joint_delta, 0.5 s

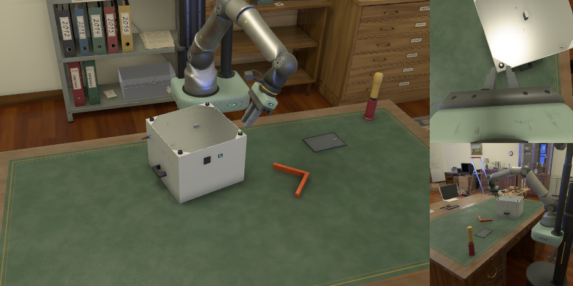R joints -8 35 3 73 -31 82 -72, 624 -3 241, -4 -49 -87, -100 0 4, 20. Torso joints 430. Base. Camera 1849 -495 1065, -78 25 -57, 29 96 2

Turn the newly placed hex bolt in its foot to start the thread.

R664466576517721430359500
